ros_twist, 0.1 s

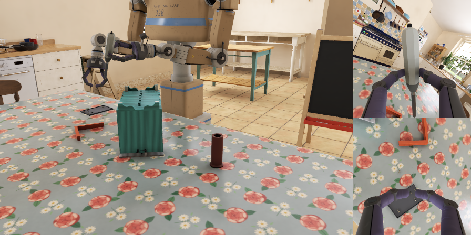R 432 -222 153, 29 7 -95, 78 -59 19, 10, tips 0 -14 130, 0 13 130. L 532 64 359, 91 -42 5, -37 -73 57, 23, tips 0 20 145, 0 -19 146. Base. Camera 1268 1015 494, -72 -61 -33, -64 77 -1

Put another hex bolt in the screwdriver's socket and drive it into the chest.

right_twist: {linear: {x: -0.026, y: -0.111, z: -0.177}, angular: {x: -0.03, y: 0.41, z: -0.05}}
right_gripper: {position: 0.010}
right_thumb: {thumb_x: 0.000, thumb_y: 0.000, thumb_z: 0.000}
right_index: {index_x: 0.000, index_y: 0.000, index_z: 0.000}
left_twist: {linear: {x: 0.015, y: 0.100, z: 0.021}, angular: {x: 0.76, y: -0.12, z: 0.24}}
left_gripper: {position: 0.008}
left_thumb: {thumb_x: 0.000, thumb_y: 0.000, thumb_z: 0.000}
left_index: {index_x: 0.000, index_y: 0.011, index_z: -0.006}
cmd_vel: {linear: {x: 0.000, y: 0.000}, angular: {z: 0.00}}
